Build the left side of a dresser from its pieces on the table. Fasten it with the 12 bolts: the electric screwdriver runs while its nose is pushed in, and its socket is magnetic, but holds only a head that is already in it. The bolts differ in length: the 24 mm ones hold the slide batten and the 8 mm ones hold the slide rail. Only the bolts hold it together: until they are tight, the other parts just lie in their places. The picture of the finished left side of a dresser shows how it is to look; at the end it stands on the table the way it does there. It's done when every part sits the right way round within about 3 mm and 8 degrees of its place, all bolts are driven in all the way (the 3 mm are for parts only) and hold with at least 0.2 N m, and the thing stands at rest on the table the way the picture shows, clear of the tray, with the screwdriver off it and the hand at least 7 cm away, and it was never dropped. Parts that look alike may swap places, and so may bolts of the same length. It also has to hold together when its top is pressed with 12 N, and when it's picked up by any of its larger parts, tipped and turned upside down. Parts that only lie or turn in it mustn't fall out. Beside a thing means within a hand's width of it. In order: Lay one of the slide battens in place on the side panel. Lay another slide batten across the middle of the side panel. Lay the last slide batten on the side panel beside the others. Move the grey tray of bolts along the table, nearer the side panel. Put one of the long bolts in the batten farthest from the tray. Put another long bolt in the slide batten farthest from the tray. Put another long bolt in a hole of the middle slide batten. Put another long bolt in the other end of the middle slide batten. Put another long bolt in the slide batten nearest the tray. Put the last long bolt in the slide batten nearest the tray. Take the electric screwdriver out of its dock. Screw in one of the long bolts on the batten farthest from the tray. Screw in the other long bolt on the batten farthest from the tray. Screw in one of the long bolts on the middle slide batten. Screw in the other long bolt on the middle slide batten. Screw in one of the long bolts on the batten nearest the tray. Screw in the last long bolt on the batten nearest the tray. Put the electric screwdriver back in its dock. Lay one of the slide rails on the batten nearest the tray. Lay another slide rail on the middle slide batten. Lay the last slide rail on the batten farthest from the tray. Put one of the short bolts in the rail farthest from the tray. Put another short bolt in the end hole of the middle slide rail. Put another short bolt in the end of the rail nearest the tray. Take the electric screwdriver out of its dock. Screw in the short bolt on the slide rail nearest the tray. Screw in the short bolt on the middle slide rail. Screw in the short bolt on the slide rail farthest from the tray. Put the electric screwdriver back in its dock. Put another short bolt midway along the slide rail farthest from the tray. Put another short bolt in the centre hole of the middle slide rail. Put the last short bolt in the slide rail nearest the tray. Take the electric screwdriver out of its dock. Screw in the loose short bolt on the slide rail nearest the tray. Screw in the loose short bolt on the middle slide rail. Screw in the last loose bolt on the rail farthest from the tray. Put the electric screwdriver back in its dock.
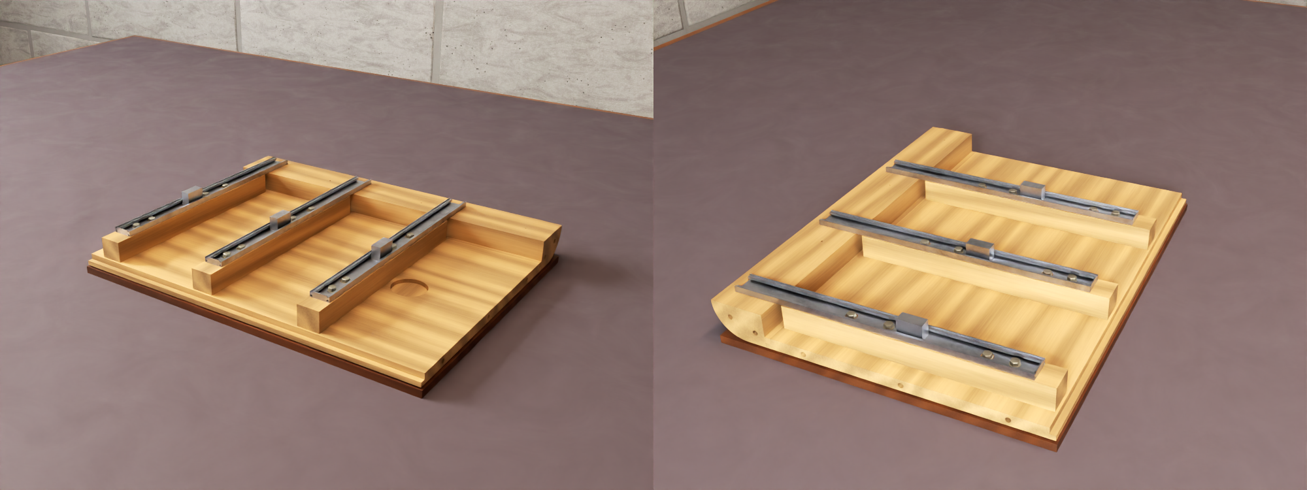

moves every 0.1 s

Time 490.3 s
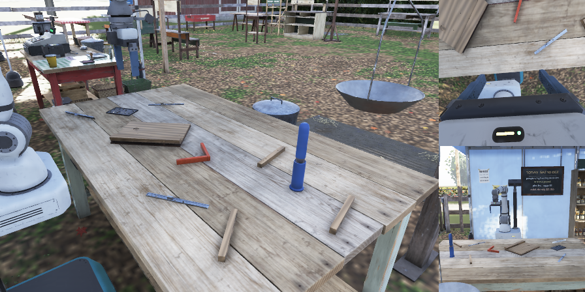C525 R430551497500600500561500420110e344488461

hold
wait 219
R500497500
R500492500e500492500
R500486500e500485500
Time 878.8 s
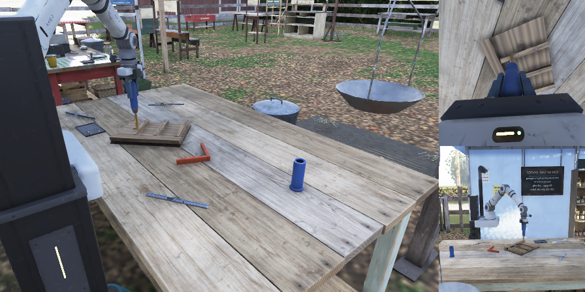C525 R408595578499600500538500592031e394483504

R500503500
R500501500
R500499500
R500499500
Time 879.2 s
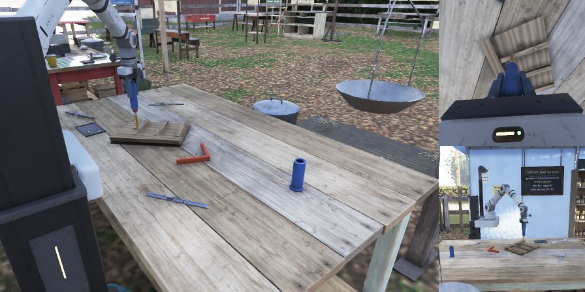C525 R408594578499600500538500592031e394482504

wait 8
R500501500
R500493500
R500484500
R500476500
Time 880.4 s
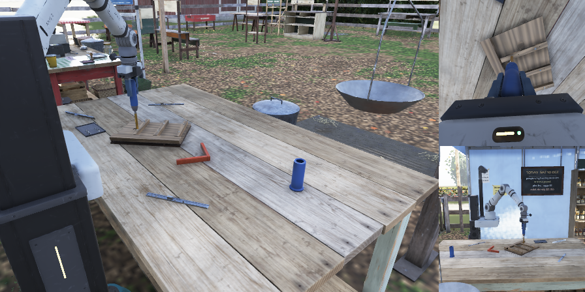C525 R408592579499600500538500592031e394480503

R500477499
R500485503
R500493507
R500496515
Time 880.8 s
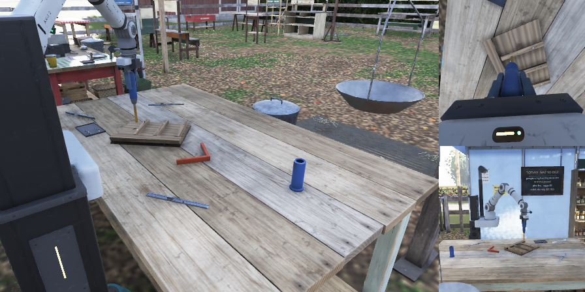C525 R408585580499600500538500592031e393479501

R500495523
R500495531500500499500
R500498537
R499502535
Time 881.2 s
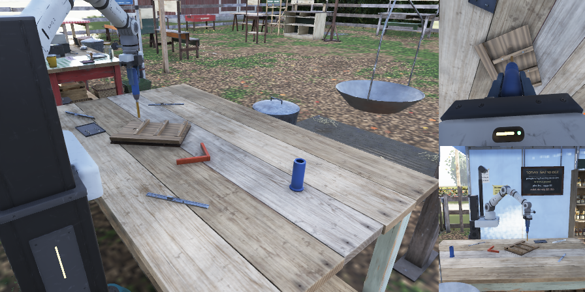C525 R408584590500600500538500592031e393488509

R500505530
R500505521
R500503512
R500501505
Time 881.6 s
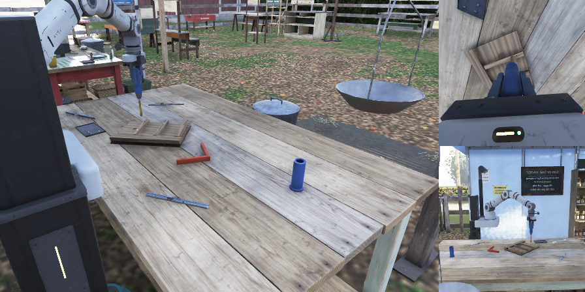C525 R408586602500600500538500592031e393499515

hold
hold
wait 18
R501499500
R502501500
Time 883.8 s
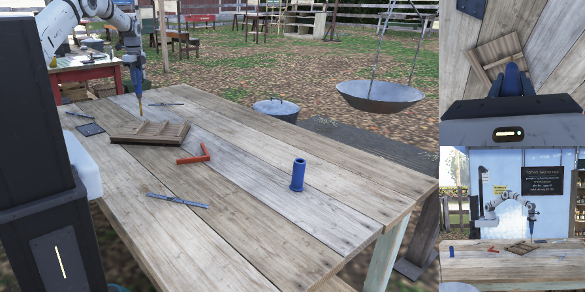C525 R408586603500600500538500592031e393499515

R503503499
R505506499
R506508499
R505507499
